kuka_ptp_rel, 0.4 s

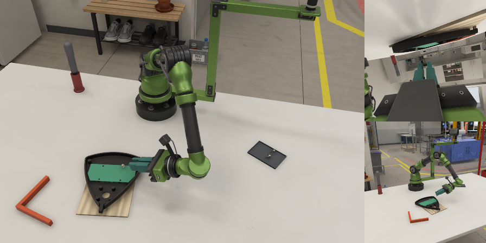R joints -34 53 -2 90 -86 117 -65, 377 50 84, -11 -94 -32, 99 -13 6, 11. Camera 1006 356 878, -72 -18 -67, -24 97 0

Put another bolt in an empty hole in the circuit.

PTP_REL {A1 2.93, A2 6.96, A3 -3.01, A4 -3.94, A5 -2.31, A6 -2.91, A7 -2.28}
GRIP(5.2)
